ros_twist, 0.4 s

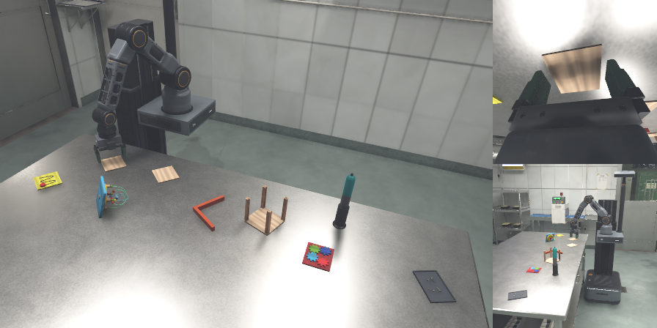R -36 -398 31, 0 0 -100, 60 80 0, 94. Base. Camera 957 -1426 872, -28 79 -54, 93 37 5

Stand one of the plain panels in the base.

twist: {linear: {x: 0.005, y: -0.005, z: -0.044}, angular: {x: 0.00, y: 0.00, z: 0.00}}
gripper: {position: 0.094}
cmd_vel: {linear: {x: 0.000, y: 0.000}, angular: {z: 0.000}}
